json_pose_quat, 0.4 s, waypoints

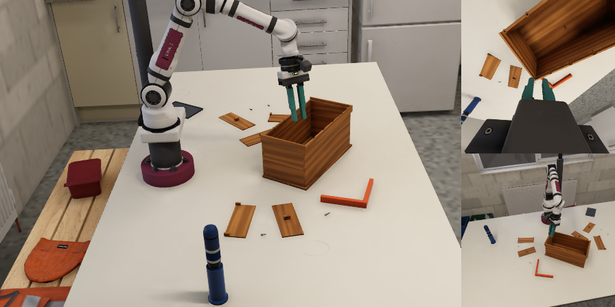R 422 -75 225, 11 -21 -97, 92 39 2, 16. Camera 363 -1603 975, -8 87 -49, 100 5 -8
{"arm": {"position": [0.422, -0.075, 0.225], "rotation": [0.105, 0.550, 0.826, -0.059], "gripper": 0.016}}

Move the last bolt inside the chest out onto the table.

{"arm": {"position": [0.457, 0.008, 0.220], "rotation": [0.119, 0.340, 0.932, -0.036]}}
